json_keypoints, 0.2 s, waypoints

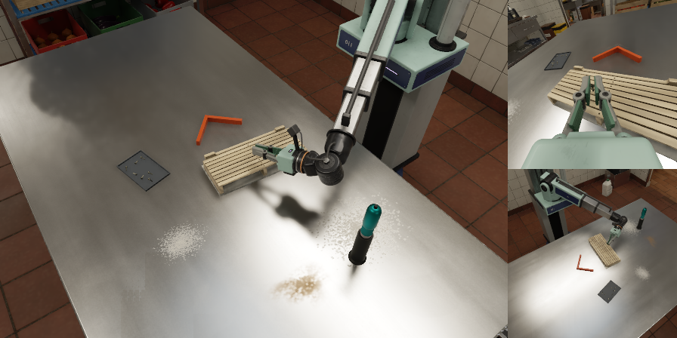R 696 130 102, 37 -90 -21, -92 -34 -17, 6. Base. Camera 1202 821 987, -38 -54 -75, -82 58 0
{"arm": {"points": [650.7, 238.7, 126.7, 707.7, 134.7, 104.1, 683.6, 125.7, 99.6]}, "base": [0.0, 0.0, 0.000]}

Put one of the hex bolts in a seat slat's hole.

{"arm": {"points": [634.5, 249.6, 105.2, 692.1, 145.6, 85.5, 673.8, 137.7, 84.1]}}
